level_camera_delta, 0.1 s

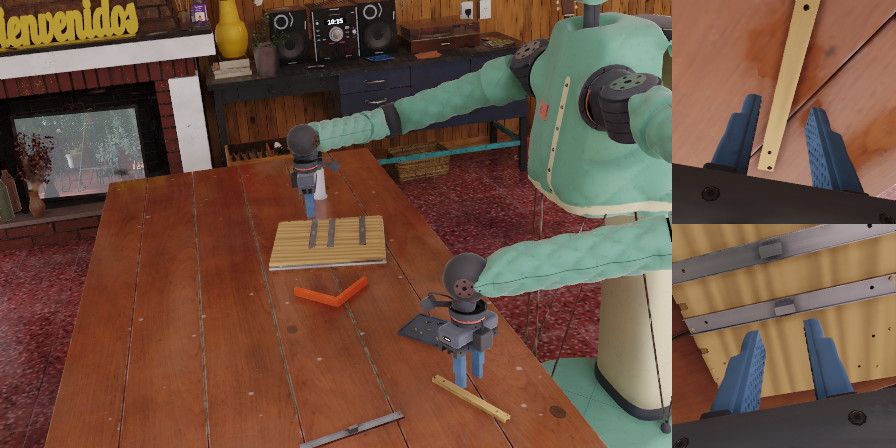R -137 807 2007, 1 100 2, -2 2 -100, 30. L 182 844 1207, 0 100 1, 78 -1 62, 34. Camera 1659, -3 39 92, 100 8 0

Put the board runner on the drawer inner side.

R500500500 L498520502500500499500
